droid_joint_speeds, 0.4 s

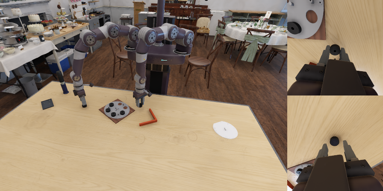R joints 46 75 12 70 0 23 0, 373 -513 50, 0 0 -100, -71 -70 0, 52. L joints -45 71 8 98 1 3 -84, 316 -72 56, 0 0 -100, -78 63 0, 34. Torso joints 837. Base. Camera 1168 115 782, -79 -15 -59, -20 98 2

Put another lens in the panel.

[0.00, 0.00, 0.00, 0.00, 0.00, 0.00, 0.00, 0.45, -0.25, 0.26, -0.23, -0.56, -0.20, 0.54, -0.17, 0.72, 0.000, 0.000, 0.000, 0.000]
